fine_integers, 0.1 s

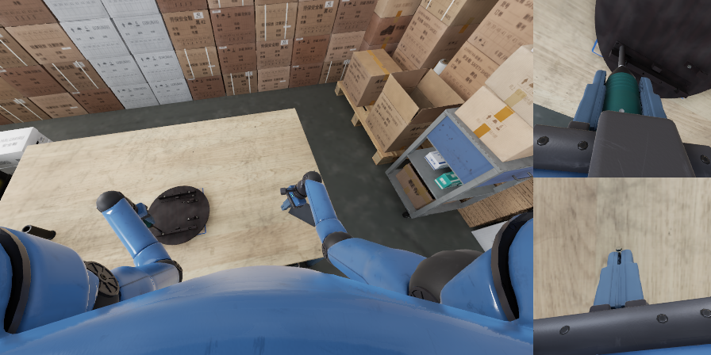R 457 -95 79, -16 45 -88, 93 37 1, 2. L 366 496 160, 0 0 -100, 50 -87 0, 36. Base. Camera 96 -2 993, 50 -1 -87, -2 -100 0
45742,-9516,7896,-15232,-22430,-4012,173,36644,49612,16041,-30337,-8072,-48,3628,0,0,0

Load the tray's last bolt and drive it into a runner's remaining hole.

45926,-5015,8615,-16820,-19740,-5866,0,36619,49568,15662,-30354,-8065,-49,2664,9,17,3
